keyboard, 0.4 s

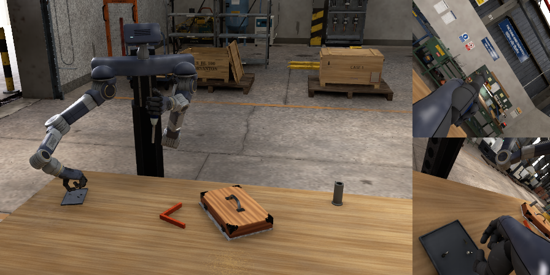R -596 904 1716, 11 99 6, 87 -12 48, 4, tips 17 33 106, 18 61 107, 6 44 74, -10 40 66, -21 39 60. L -273 466 1670, -93 -18 -33, -35 12 93, 0, tips 64 -96 80, 22 -37 73, 5 -35 73, -11 -33 72, -29 -45 76. Base. Camera 946, 0 35 93, 100 1 0

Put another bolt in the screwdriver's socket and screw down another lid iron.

R> d2 f23 w1 q8
